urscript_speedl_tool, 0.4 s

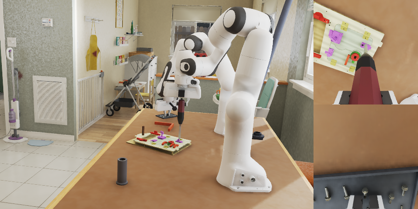R 101 570 2258, 0 100 0, -85 0 -53, 8. L 149 350 1639, 0 100 0, 99 0 -16, 34. Camera 590, 1 22 98, 100 -4 0

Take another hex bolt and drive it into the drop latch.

speedl(in_tool([-0.003, -0.003, 0.008, 0.00, 0.00, 0.00]), a=5) # right
rq_move(199) # right
speedl(in_tool([0.000, 0.000, 0.000, 0.00, 0.00, 0.00]), a=5) # left
rq_move(255) # left
